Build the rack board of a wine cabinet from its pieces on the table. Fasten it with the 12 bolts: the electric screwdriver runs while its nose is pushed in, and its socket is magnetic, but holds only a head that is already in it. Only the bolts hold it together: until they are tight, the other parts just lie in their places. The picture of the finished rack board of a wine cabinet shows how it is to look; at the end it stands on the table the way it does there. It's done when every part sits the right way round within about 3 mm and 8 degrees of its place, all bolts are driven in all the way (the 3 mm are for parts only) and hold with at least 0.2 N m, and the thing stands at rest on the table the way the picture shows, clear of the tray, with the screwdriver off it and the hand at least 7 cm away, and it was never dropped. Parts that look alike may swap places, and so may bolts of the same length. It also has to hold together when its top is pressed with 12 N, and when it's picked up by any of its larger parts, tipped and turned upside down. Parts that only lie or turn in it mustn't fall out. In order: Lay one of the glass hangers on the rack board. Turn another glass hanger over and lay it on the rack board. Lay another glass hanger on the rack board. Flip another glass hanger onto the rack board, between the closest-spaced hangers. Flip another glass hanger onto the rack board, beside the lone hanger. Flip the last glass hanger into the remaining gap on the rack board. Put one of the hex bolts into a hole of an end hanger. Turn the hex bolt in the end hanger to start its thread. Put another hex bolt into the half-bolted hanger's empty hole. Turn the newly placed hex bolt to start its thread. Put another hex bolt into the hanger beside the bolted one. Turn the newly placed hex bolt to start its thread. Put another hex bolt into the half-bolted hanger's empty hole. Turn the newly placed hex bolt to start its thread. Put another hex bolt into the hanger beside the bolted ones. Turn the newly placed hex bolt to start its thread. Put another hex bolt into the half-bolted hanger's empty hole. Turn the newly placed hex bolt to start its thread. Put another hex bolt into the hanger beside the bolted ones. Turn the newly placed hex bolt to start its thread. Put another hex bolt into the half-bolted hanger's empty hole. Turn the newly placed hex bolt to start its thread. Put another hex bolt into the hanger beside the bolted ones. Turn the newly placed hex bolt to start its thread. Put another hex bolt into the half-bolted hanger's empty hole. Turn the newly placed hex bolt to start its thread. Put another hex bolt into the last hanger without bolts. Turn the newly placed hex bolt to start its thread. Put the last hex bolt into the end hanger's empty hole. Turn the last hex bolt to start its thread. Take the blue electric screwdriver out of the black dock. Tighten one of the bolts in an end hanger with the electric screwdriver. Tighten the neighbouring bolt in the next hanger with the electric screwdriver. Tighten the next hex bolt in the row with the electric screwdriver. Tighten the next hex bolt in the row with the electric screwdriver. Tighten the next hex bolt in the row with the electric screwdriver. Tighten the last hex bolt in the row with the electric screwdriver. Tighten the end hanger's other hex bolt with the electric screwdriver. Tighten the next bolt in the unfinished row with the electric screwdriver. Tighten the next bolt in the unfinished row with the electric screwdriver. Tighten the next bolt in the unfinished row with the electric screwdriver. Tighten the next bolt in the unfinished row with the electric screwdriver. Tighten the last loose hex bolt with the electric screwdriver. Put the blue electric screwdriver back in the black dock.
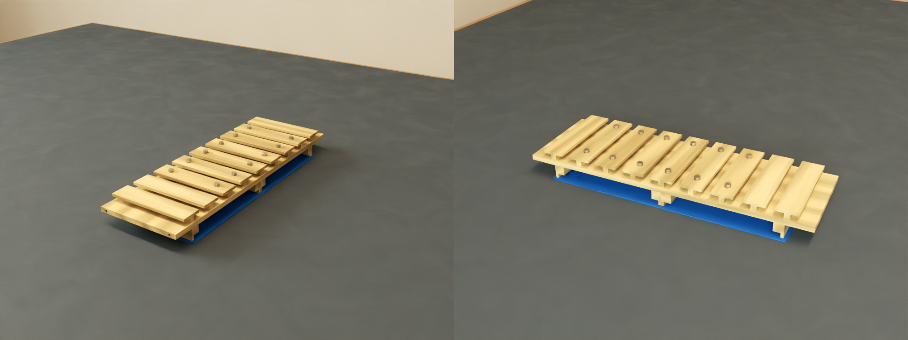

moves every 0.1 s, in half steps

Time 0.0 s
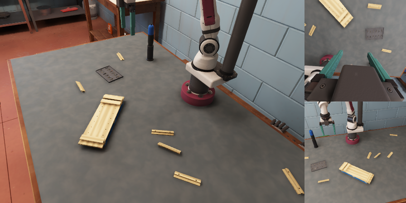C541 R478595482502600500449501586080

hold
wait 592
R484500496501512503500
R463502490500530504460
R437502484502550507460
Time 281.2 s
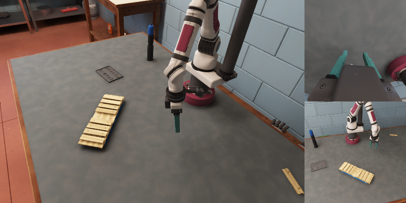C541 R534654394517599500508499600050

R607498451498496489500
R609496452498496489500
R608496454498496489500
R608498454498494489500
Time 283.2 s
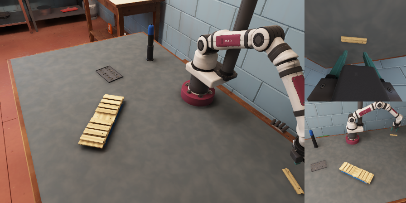C541 R638659349543590505491499600050

R539530481498500495500
R520530488
R507526494
R501516496499500497500
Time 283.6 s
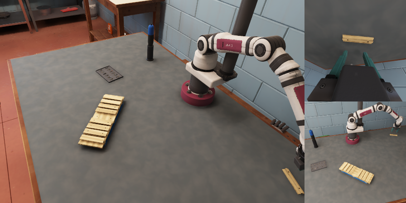C541 R642665347544590504491500600050

hold
R500502500
hold
hold
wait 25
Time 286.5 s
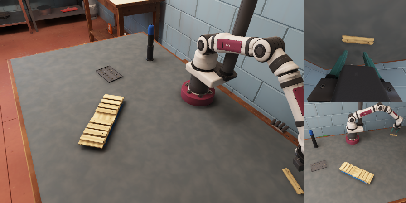C541 R642665347545589504491500600050

R499502497
R498508495
R496512494
R497514492
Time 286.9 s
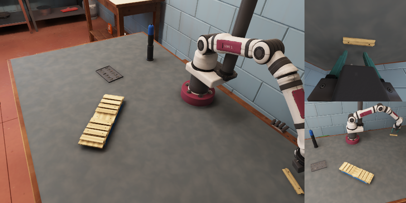C541 R641667346545589504491500600050

R497514492
R496516494
R496514494
R493510495
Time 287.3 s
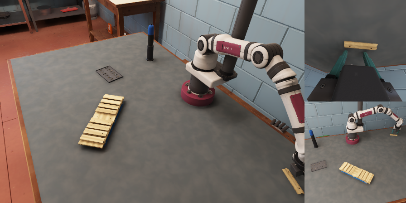C541 R641670344545589504491500600050

R493506497
R492504499
R492502499
R492500499499500502500
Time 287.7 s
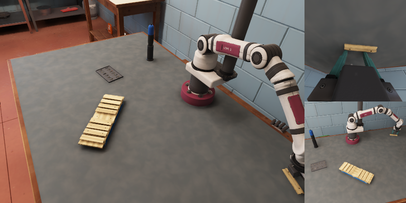C541 R639671344545589504491500600050

R489500500
R485500501499500502500
R477500498500500504500
R463500496500500506500
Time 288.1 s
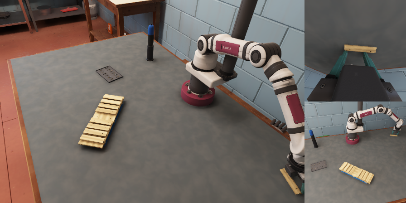C541 R635671344543590504491500600050

R453502495499500508500
R450502496499500508500
R451502494499500508500
R453502495501500509500
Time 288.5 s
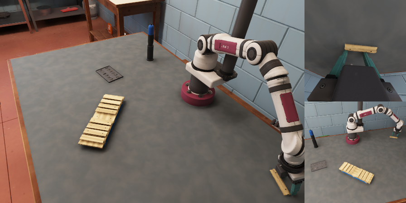C541 R625671343538592503491501600050

R453502495501500509500
R455502495499500508500
R456502496499500508500
R456502496499500508500
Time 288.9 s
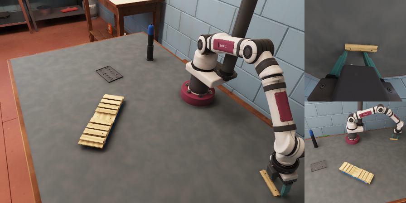C541 R616671342533594502491501600050

R456502496499500508500
R458502497500500506500
R463502496500500506500
R471502497500500506500
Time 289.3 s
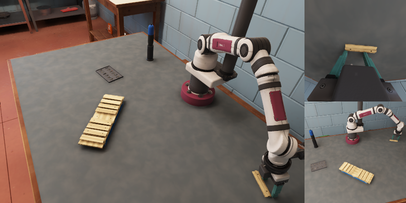C541 R608671341529596502491501600050

R479500498
R485500499
R490500498499500502500
hold
